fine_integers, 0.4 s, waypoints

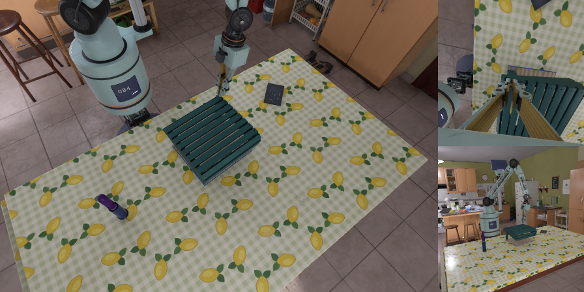R 454 340 215, 1 -20 -98, 100 6 0, 6. Base. Camera 1074 -116 1050, -40 29 -87, 58 82 0
45424,34023,21506,20506,21771,-2129,609,0,0,0

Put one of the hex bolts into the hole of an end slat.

45419,34420,20715,20533,21789,-1983,637,1,-7,-2
